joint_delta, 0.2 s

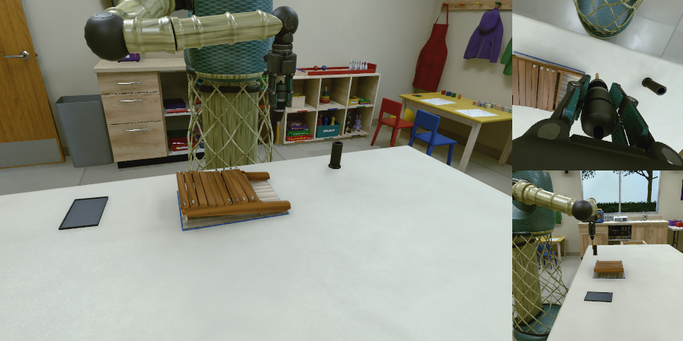R joints 74 13 91 121 76 96 95, 462 163 270, 0 0 -100, -21 98 0, 35. Torso joints 812. Base. Camera 1463 4 517, -89 8 -45, 8 100 2

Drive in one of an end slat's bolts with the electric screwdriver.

R499563500532500494470490 B500500500
